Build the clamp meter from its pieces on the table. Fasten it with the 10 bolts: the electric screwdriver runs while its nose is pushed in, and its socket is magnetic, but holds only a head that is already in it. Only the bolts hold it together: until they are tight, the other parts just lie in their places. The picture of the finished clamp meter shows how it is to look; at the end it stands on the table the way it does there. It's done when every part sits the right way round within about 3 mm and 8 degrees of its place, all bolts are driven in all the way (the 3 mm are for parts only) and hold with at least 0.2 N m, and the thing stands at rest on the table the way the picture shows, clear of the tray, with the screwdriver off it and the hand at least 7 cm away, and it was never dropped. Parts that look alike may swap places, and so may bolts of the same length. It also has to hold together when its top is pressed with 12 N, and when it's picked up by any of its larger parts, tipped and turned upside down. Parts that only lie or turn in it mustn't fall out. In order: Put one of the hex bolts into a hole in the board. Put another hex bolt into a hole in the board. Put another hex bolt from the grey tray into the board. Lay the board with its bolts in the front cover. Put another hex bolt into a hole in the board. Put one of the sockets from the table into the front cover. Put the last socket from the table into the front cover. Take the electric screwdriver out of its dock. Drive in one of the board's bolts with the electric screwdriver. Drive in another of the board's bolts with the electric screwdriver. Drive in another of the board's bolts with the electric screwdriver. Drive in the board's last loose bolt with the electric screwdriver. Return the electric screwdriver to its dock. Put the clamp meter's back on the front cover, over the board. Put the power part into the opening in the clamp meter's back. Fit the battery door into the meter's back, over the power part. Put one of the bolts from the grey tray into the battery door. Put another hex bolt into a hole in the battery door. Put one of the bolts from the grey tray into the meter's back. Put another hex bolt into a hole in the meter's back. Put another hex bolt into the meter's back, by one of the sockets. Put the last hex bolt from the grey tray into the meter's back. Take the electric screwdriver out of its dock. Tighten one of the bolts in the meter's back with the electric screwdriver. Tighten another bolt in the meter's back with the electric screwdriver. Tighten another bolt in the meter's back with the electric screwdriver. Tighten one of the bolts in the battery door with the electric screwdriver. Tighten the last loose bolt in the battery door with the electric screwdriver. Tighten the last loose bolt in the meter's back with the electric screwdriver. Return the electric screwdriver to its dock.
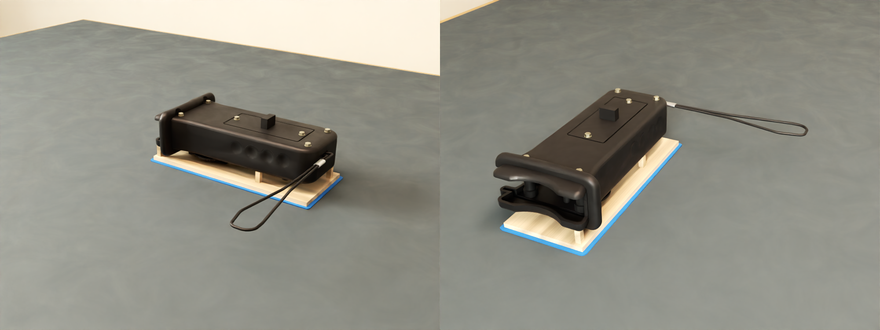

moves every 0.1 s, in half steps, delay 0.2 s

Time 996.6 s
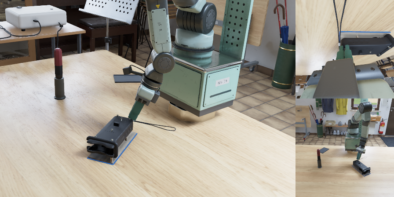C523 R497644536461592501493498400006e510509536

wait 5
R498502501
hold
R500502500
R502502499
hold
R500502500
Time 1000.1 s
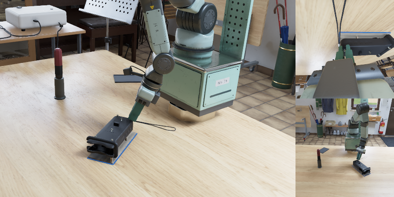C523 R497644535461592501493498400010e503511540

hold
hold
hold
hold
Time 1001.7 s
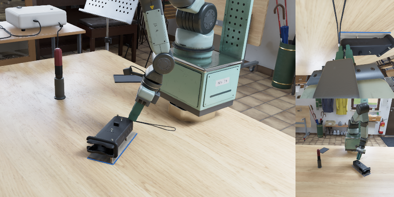C523 R497644535461592501493498400010e503511540

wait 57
R501498502
R501494502
R498490501
R498486501
R496480500
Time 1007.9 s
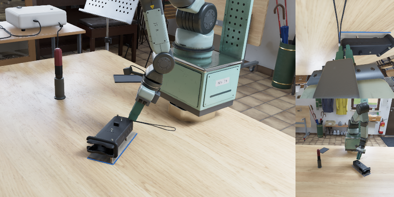C523 R497644536461592501493498400010e504510540

R494472501500502500500
R487462504501506502500
R478452506500510504504
R469440509501514506500
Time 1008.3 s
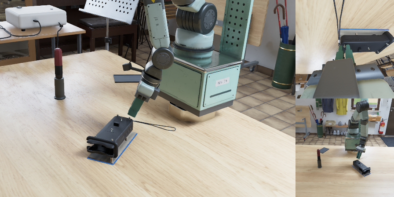C523 R495637536460592502491498400010e508503544

R460428515501518506509
R456414515501522506500
R452406516502524508514
R451404517503526510500
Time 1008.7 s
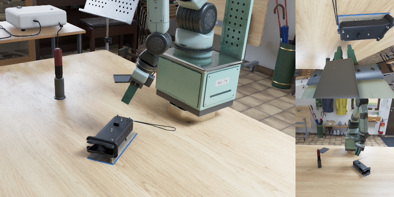C523 R489625538457590506481497402019e517490555

R449412523503528507514
R442412528503532507500
R440418536503534507505
R435432545503538507500
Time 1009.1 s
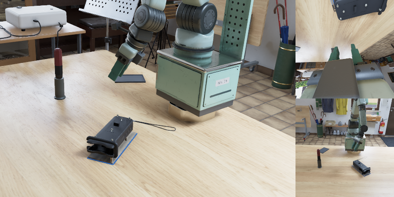C523 R478604543454587516461497408046e525481569

R432448553503544507500
R429462561503550507500
R428474563501552506500
R431486573499558503500
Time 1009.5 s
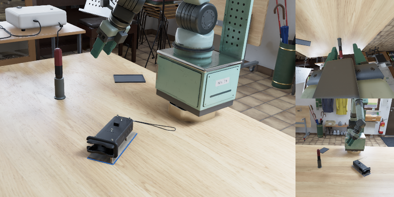C523 R463590553457584532435496424051e524480574

R437494581496562502500
R443500579494562501500
R444504573491562500500
R448506567486562498500
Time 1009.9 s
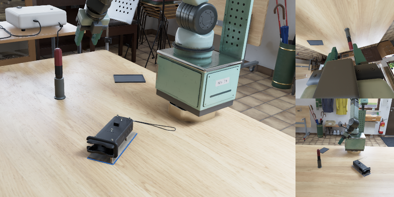C523 R449588569473585546409494459051e514484575

R450506566481560498500
R451510564478558500500
R451514564474556501500
R449522560470554503500
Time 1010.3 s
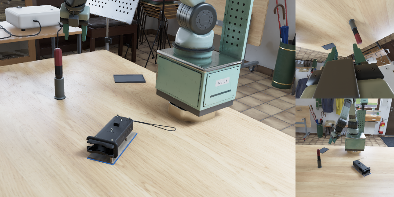C523 R437589585498591541401493510051e502489580

R449530551467548505500
R449538547467544509500
R453540541470538512500
R459536535477530511500
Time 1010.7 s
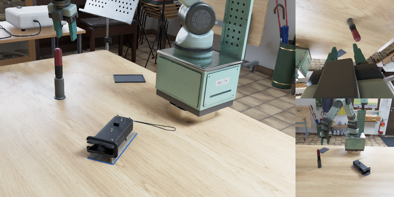C523 R427594596506598520410497543051e492495591

R467528527482522509500
R476520518487512506500
R487514511493506503500
R495506504
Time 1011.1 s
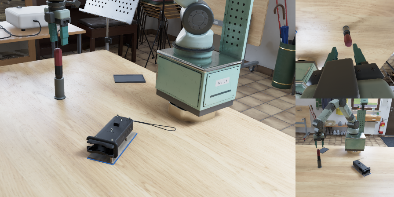C523 R419602604501600502422500562051e487500599

hold
hold
hold
hold
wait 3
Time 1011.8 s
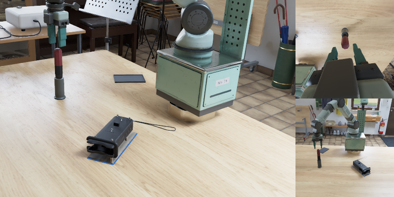C523 R418603604501600501422500563051e486500600

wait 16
R501508502
R500516504
R501530506
R500544504
R499556503
R499564503
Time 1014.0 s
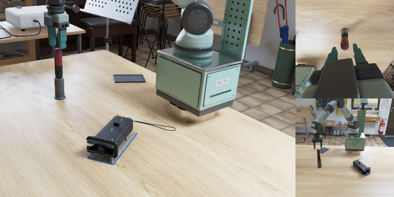C523 R418608605501600501422500563051e484503600

R502562504
R502556504
R498542501
R497528499
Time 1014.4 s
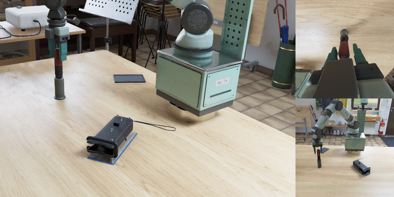C523 R418622606501600501422500563051e478509601

R499512498
hold
hold
hold
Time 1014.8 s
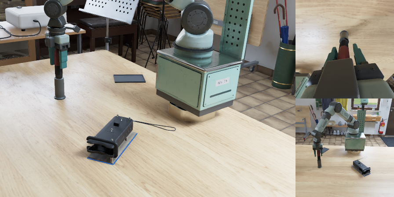C523 R418626606501600501422500563051e477511601

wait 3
R498504501
R498508501
R500512500
R500512500
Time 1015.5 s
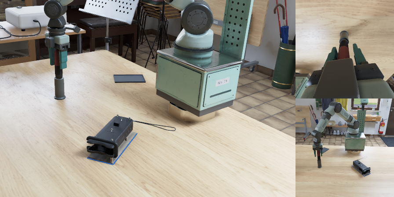C523 R418627606501600501422500563051e476512601

R500510500
R500506500
R502500499
hold
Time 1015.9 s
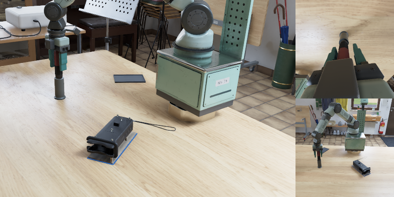C523 R418628606500600501422500563051e476513601

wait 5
R500500500500500500460
R500500500500500500460
R500500500498500501460
R500500500498500501460
R497500504501500502469
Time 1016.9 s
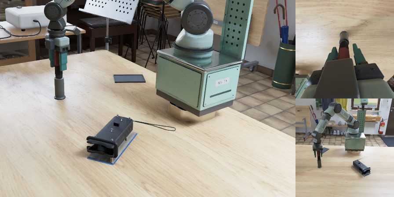C523 R418628606501600501422500563036e476513601

hold
hold
hold
hold
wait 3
